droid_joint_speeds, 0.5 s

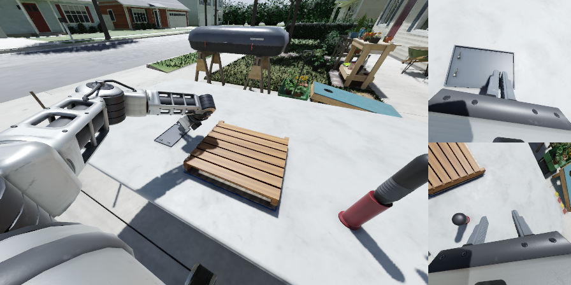R joints 97 61 -61 107 -90 87 -29, 490 -245 301, 56 26 -79, 82 -31 48, 52. L joints 86 45 -103 76 -128 95 120, 536 431 27, 7 68 -73, 99 -10 0, 6. Torso joints 284. Base. Head 28 40. Camera 115 40 407, 68 36 -64, 47 -88 0

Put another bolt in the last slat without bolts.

[0.00, 0.00, 0.00, 0.00, 0.00, 0.00, 0.00, 0.53, 0.04, 0.19, 0.29, 0.16, 0.43, -0.05, -0.08, 1.00, 0.000, 0.000, 0.000, 0.000, 0.00, 0.00]
